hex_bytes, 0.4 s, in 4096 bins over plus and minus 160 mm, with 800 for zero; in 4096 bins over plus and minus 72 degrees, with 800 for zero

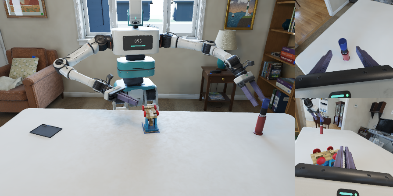R -65 464 990, 85 18 -49, -49 -4 -87, 6. L 605 454 985, 47 71 -53, -75 1 -66, 90. Base. Camera 642, 0 40 91, 100 0 0

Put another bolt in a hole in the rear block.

7947B18767FA81C81EFFF8008008008008008004B9800800800
